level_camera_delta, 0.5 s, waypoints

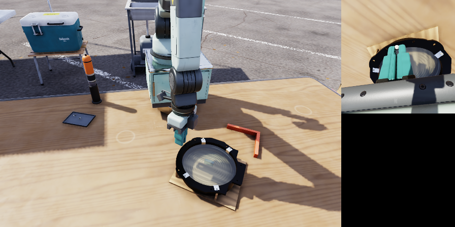R 42 485 478, -1 100 0, 54 0 84, 6. Camera 591, 1 62 79, 100 -2 0

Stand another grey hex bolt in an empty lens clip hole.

R618502506500409500494
